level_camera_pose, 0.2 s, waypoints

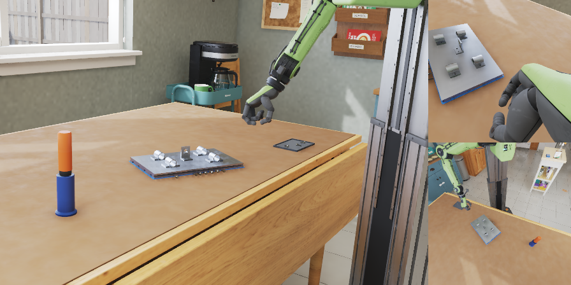R 166 361 1638, 8 91 -41, -92 23 31, 4, tips 17 33 107, 18 60 108, 6 44 74, -10 40 66. Base. Camera 466, 1 25 97, 100 -5 0
R541590659508591459408523531004t500500500i500500500m500500500r500500500 B500500500

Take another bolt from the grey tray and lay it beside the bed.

R542592663507591459410523538004
